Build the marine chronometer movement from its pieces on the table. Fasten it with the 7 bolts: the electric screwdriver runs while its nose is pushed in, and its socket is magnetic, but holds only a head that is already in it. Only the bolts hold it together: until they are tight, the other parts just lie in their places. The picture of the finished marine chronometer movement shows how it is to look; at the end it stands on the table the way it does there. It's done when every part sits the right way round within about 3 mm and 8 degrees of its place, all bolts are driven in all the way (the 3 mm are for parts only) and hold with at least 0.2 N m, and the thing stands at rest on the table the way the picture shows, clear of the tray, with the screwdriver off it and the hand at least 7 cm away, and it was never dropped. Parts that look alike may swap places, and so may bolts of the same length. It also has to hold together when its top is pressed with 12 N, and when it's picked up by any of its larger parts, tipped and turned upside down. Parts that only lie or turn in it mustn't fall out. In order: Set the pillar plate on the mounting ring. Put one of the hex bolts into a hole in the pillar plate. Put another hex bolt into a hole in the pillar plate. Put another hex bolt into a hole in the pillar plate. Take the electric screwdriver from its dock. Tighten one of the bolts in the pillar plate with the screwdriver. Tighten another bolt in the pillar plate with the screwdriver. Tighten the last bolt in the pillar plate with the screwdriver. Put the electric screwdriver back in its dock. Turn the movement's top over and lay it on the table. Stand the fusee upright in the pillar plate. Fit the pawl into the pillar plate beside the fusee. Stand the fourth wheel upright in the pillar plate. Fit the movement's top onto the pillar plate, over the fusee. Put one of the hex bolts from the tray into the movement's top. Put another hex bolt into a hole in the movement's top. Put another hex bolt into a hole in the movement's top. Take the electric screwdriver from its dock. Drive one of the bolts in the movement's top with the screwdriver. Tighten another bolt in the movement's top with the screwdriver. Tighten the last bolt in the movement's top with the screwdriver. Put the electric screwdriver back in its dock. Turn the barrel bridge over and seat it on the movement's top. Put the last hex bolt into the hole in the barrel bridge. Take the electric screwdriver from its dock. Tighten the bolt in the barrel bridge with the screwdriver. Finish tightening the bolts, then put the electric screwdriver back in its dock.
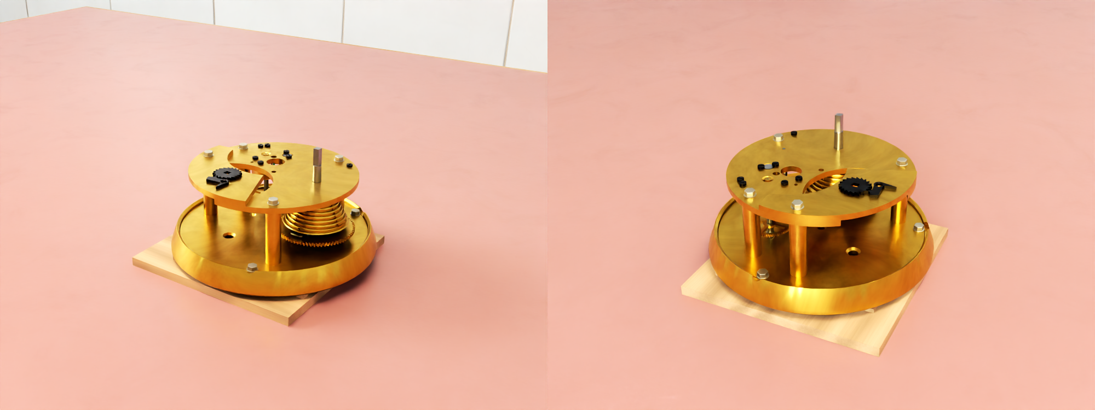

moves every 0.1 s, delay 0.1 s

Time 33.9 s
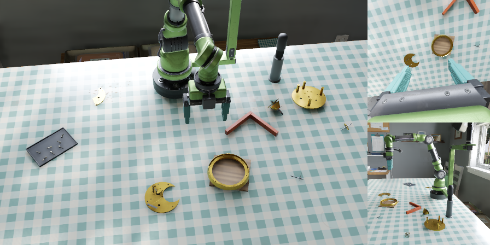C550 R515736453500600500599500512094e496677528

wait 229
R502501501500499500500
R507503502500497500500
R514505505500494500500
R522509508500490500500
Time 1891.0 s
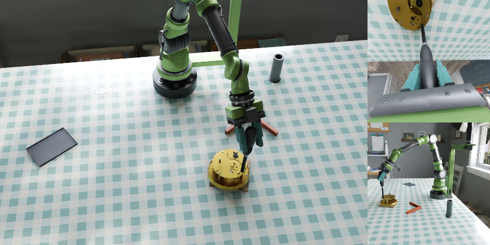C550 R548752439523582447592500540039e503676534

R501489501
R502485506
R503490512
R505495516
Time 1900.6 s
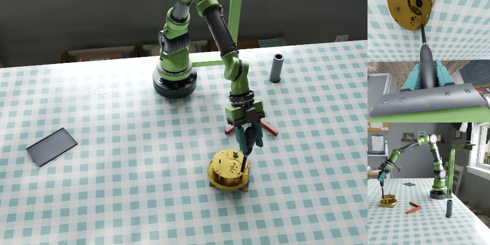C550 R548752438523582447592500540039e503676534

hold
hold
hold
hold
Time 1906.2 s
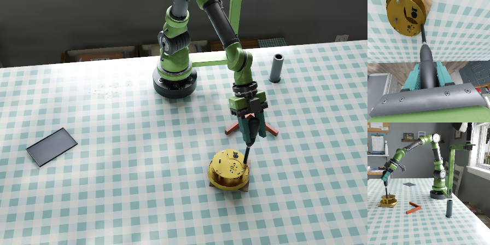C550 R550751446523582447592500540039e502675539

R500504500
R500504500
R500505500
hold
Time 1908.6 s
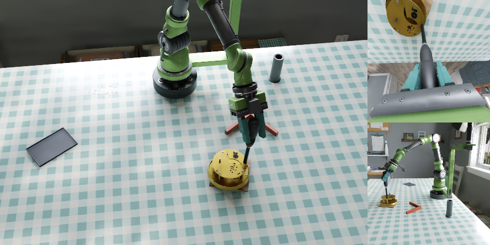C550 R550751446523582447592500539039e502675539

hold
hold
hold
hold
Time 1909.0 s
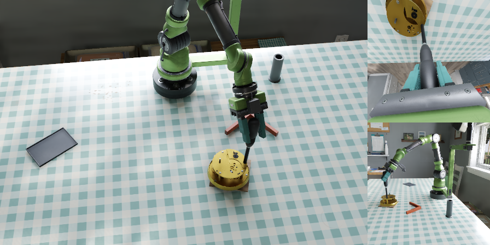C550 R550751446523582447592500539039e502675539

hold
hold
hold
hold
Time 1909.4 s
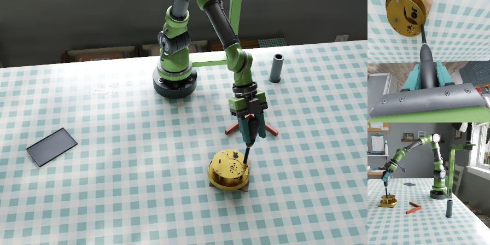C550 R550751446523582447592500539039e502675539

hold
hold
hold
hold
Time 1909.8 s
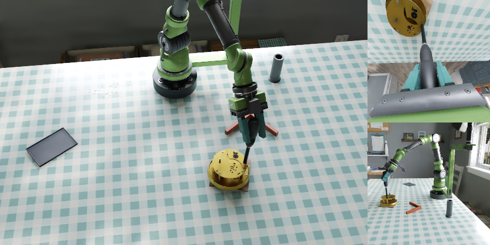C550 R550751446523582447592500539039e502675539

hold
hold
hold
hold
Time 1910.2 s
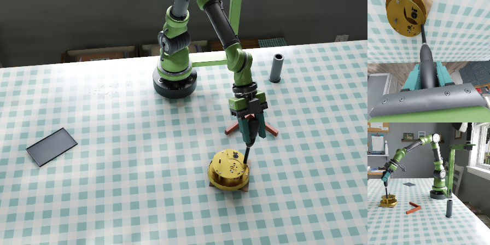C550 R550751446523582447592500539039e502675539

hold
hold
hold
hold
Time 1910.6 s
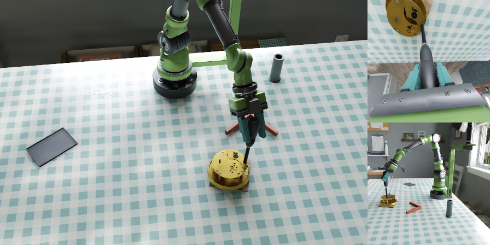C550 R550751446523582447592500539039e502675539

hold
hold
hold
hold
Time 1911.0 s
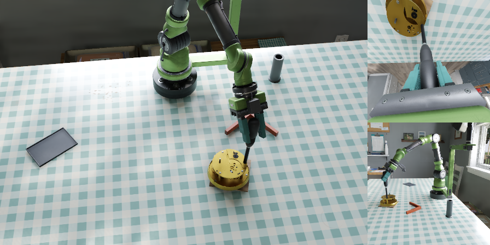C550 R550751446523582447592500539039e502675539

hold
hold
hold
hold
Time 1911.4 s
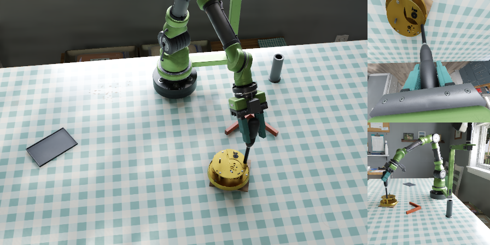C550 R550751446523582447592500539039e502675539

hold
hold
hold
hold
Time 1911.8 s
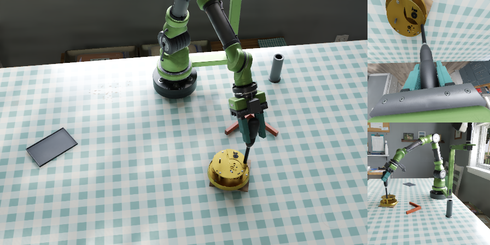C550 R550751446523582447592500539039e502675539

hold
hold
hold
hold
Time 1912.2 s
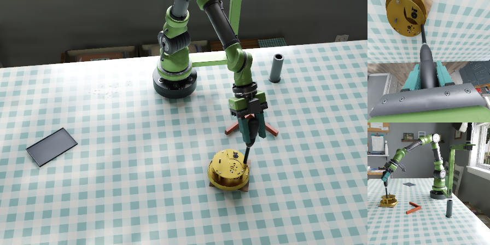C550 R550751446523582447592500539039e502675539

hold
hold
hold
hold
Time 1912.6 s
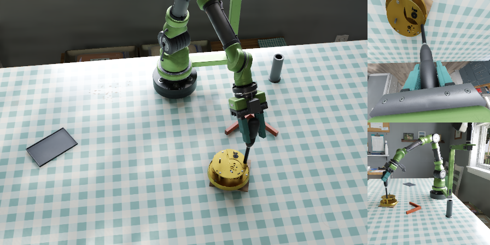C550 R550751446523582447592500539039e502675539

hold
hold
hold
hold
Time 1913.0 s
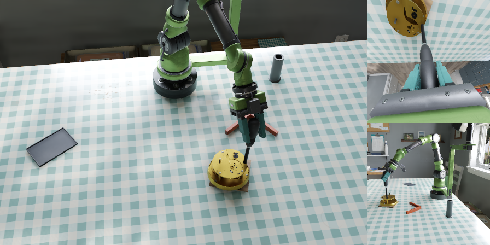C550 R550751446523582447592500539039e502675539

hold
hold
hold
hold
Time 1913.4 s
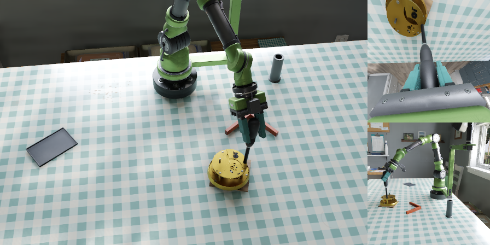C550 R550751446523582447592500539039e502675539

hold
hold
hold
hold
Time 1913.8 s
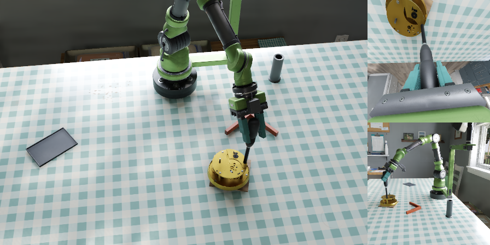C550 R550751446523582447592500539039e502675539

hold
hold
hold
hold
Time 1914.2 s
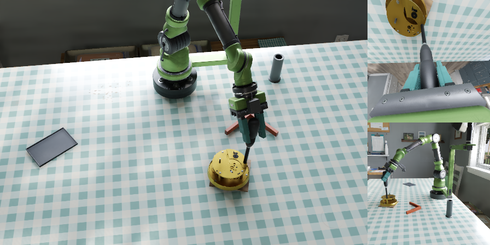C550 R550751446523582447592500539039e502675539

hold
hold
hold
hold
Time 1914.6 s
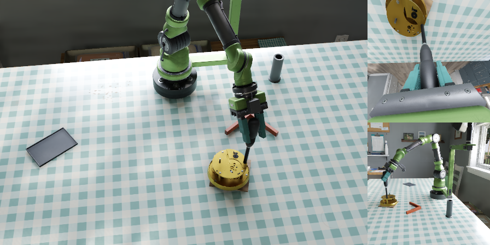C550 R550751446523582447592500539039e502675539

hold
hold
hold
hold
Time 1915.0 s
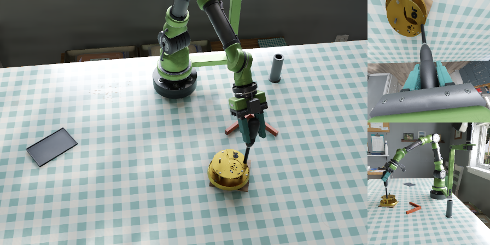C550 R550751446523582447592500539039e502675539

hold
R500503500
R500501500
R500498501
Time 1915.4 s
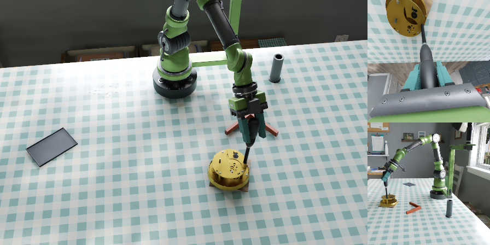C550 R550751446523582447592500539039e502675539

R500494500
R499490499
R498488492
R496492486
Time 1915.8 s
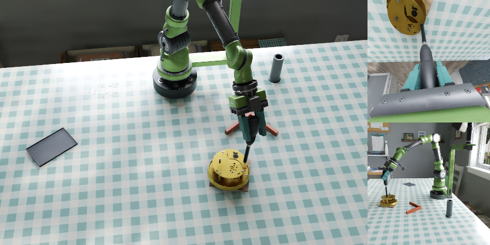C550 R550748445523582447592500539039e501674539

R495498484
R494502485
R496506491
R498507496
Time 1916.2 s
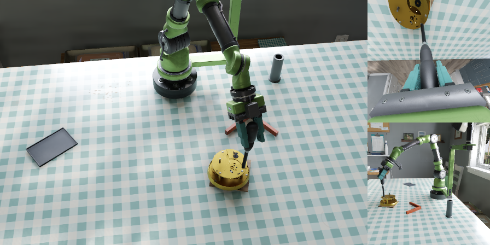C550 R548749439523582447592500539039e503676535

R500507499
R500505500
R500503500
R500502500
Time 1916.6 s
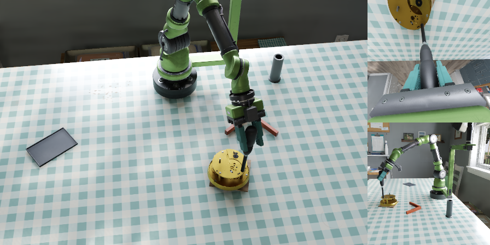C550 R548751439523582447592500539039e503676534

R500504500
R500505500
R500505500
R500506500
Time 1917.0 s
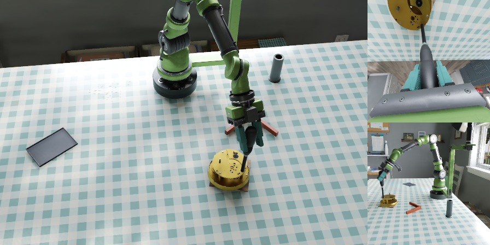C550 R548752438523582447592500540039e503676534

R500506500
R500505500
hold
hold
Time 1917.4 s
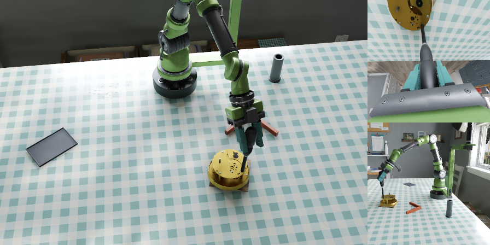C550 R548752439523582447592500540039e503676534

hold
hold
hold
hold
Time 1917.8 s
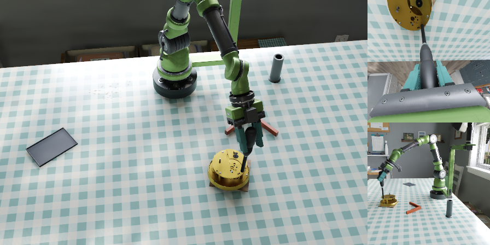C550 R548752438523582447592500540039e503676534

R500503500
hold
R500501500
R500500500
